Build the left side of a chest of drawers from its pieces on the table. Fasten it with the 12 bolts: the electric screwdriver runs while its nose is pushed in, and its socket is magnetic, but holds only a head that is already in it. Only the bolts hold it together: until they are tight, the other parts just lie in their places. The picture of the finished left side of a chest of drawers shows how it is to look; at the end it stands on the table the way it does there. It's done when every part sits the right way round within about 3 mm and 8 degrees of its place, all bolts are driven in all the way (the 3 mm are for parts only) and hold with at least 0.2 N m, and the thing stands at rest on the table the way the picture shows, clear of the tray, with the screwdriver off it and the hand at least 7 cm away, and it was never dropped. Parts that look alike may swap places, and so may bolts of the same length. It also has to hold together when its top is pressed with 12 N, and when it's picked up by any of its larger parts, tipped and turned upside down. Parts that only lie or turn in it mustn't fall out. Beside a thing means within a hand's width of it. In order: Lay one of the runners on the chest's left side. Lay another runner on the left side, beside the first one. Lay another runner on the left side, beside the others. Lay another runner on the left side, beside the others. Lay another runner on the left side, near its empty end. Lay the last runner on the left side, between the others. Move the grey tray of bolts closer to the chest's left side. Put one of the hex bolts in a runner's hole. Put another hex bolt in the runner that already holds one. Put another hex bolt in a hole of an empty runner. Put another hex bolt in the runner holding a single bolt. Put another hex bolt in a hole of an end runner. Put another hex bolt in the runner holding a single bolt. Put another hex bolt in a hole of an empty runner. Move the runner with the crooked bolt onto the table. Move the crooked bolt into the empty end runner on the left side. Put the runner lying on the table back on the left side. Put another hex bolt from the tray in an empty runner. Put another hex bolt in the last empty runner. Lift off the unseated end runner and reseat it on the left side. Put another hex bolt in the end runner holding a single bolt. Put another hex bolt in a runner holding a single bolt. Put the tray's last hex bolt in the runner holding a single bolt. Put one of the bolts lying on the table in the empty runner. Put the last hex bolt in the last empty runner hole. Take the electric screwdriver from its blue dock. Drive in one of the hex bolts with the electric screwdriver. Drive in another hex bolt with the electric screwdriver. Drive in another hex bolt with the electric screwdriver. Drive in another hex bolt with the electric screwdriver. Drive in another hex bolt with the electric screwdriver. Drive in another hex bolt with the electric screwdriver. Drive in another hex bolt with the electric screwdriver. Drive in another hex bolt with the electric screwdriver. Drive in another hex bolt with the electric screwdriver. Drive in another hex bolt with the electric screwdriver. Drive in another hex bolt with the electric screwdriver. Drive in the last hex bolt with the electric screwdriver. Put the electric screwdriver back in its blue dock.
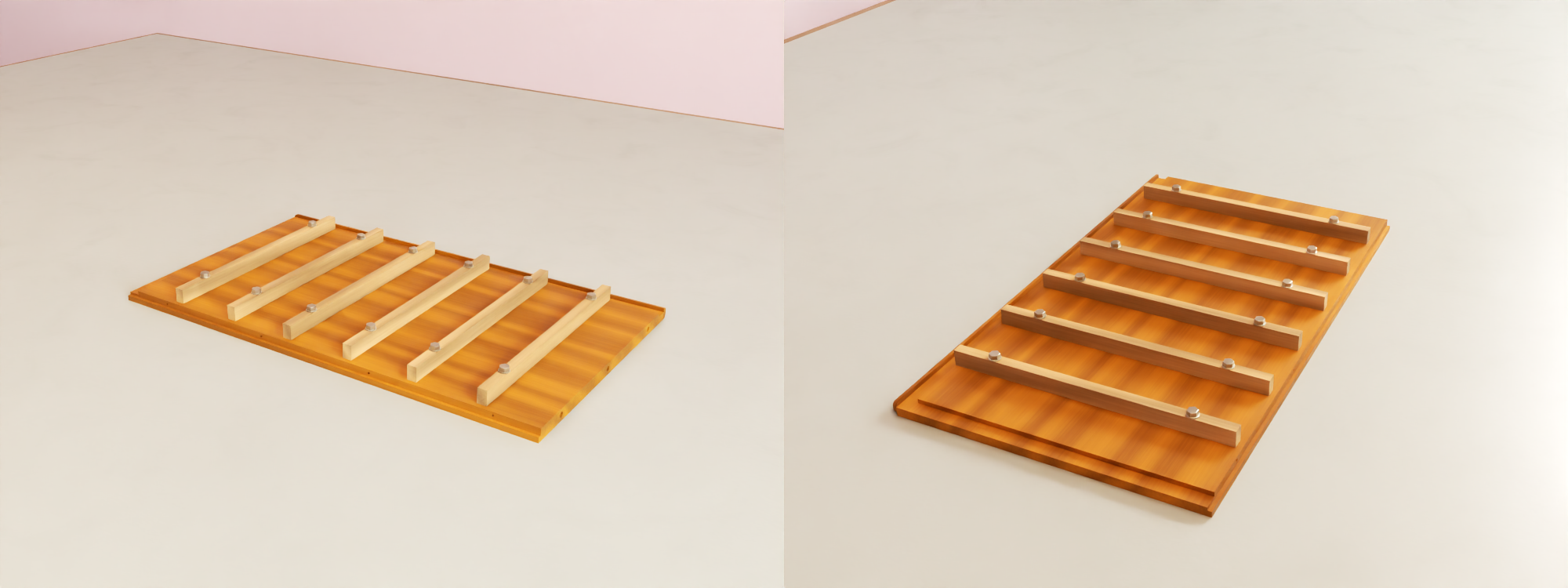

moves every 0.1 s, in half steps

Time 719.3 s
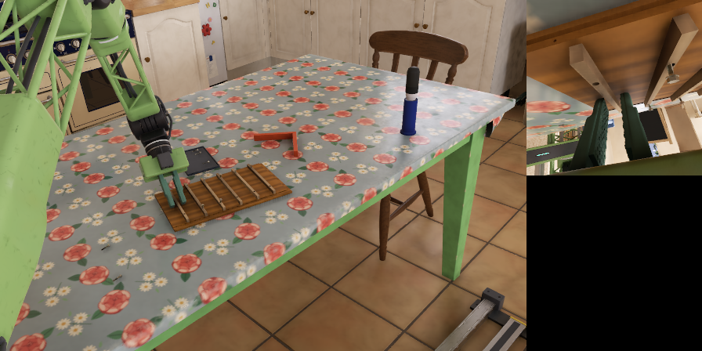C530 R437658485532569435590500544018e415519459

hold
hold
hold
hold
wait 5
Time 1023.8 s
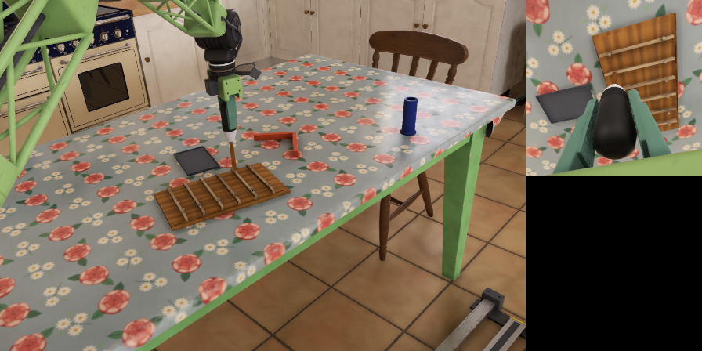C530 R469624523499600500544500410036e436510425

hold
hold
hold
hold
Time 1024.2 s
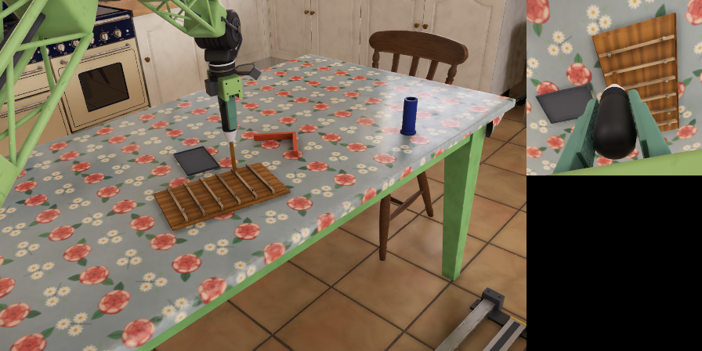C530 R469624523500600500544500410036e436510425

hold
hold
hold
hold
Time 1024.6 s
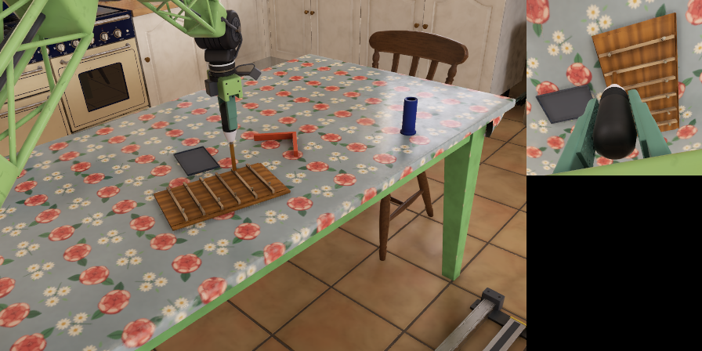C530 R469624523500600500544500410036e436510425

R500510502
hold
hold
hold
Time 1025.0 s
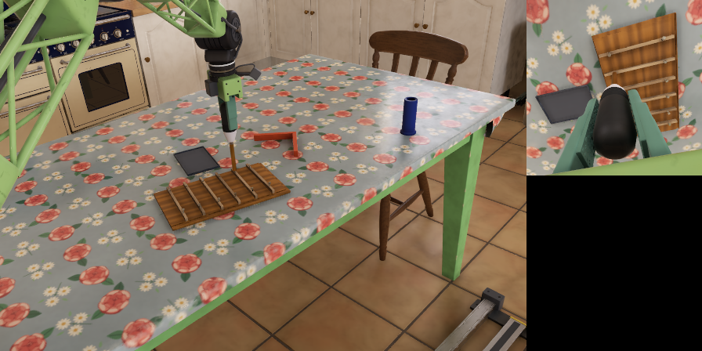C530 R469624523500600500544500410036e436511425

R500512502
R500516502
R500520502
R500522500
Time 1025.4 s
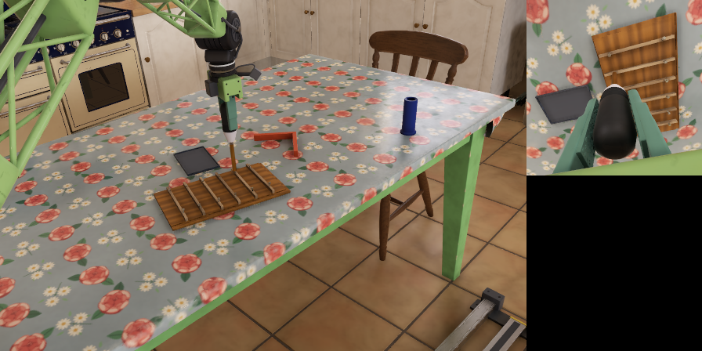C530 R469624523499600500544500410036e436511425

R500524502
hold
R500524502
hold
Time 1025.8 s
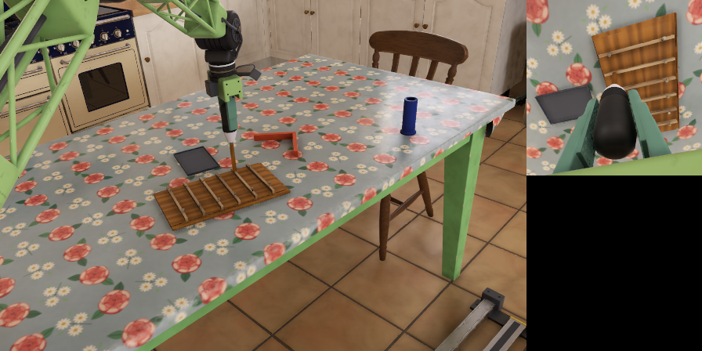C530 R469625523500600500544500410036e436511425

hold
R500524502
hold
hold
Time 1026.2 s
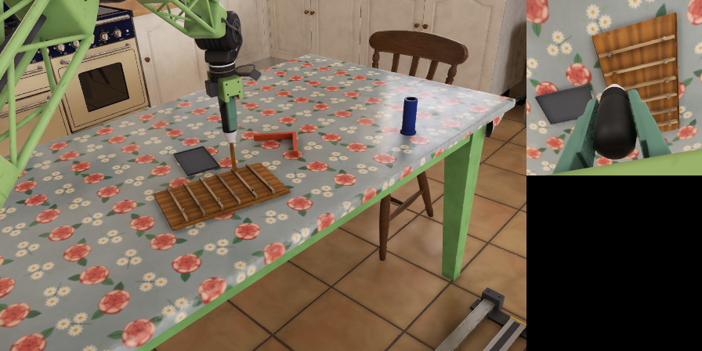C530 R469625523500600500544500410036e436511425

hold
R500524502
hold
hold
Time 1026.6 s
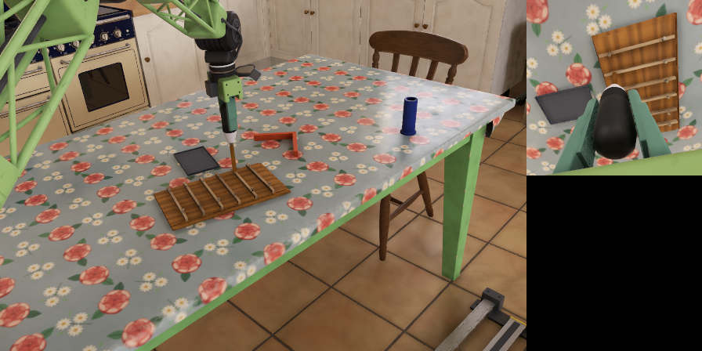C530 R469625523500600500544500410036e436511425

R500524500
hold
R500524502
R500526502
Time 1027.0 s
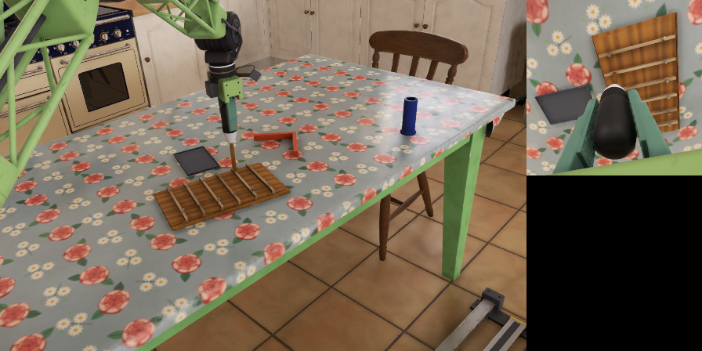C530 R469625523500600500544500410036e436511425

hold
R500524500
R500524502
hold
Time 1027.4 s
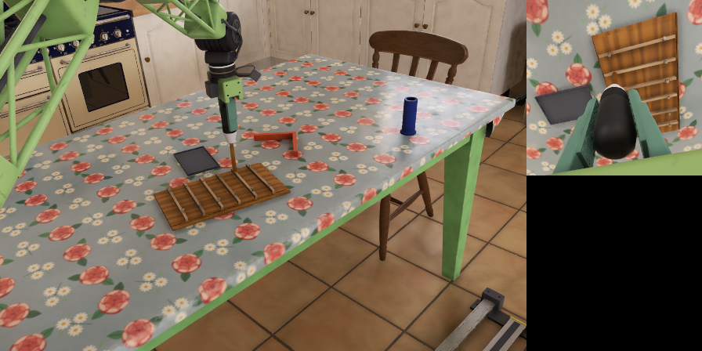C530 R469625523500600500544500410036e436511425

R500526502
hold
hold
hold
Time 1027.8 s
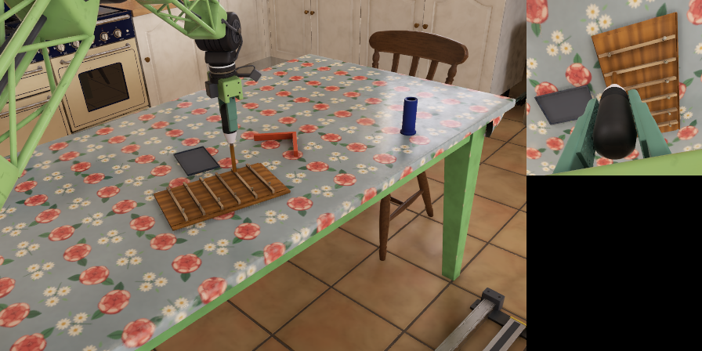C530 R469625523500600500544500410036e436511425

hold
hold
R500526502
hold
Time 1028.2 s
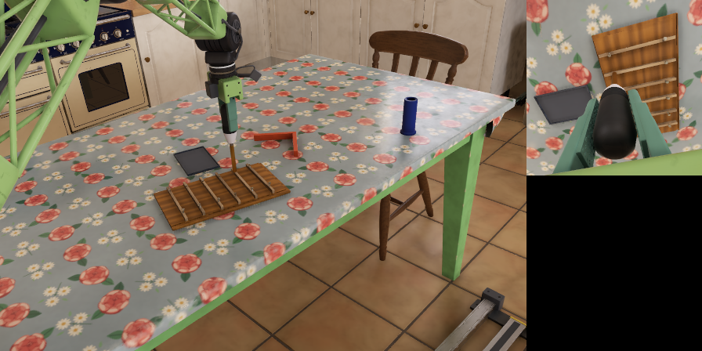C530 R469625523499600500545500411036e436511425

hold
hold
hold
hold
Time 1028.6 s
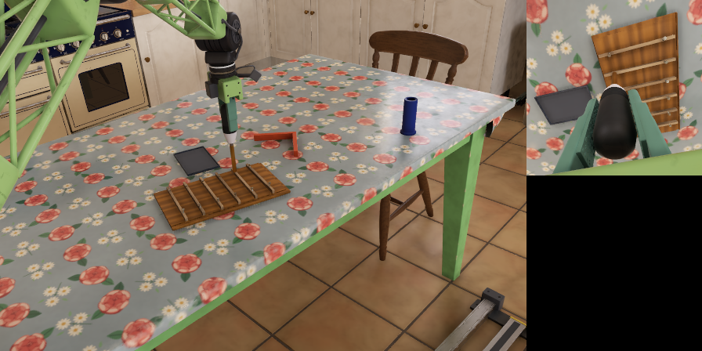C530 R469625523500600500544500410036e436511425

hold
hold
R502524498504500501500
R505522491507500503500
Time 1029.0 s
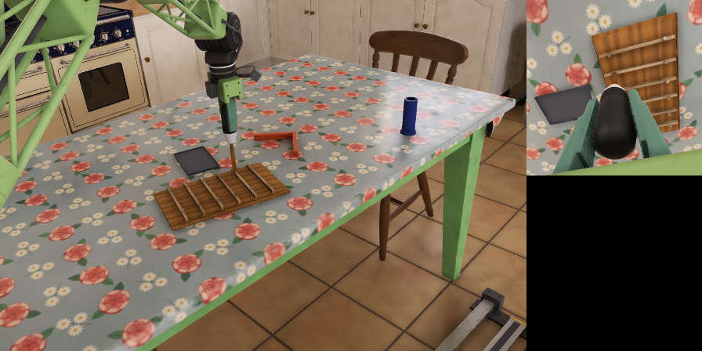C530 R469625523499600501544501410036e436511425

R507520483513500504500
R510518474515500506500
R513518470517500507500
R515516469515500508500
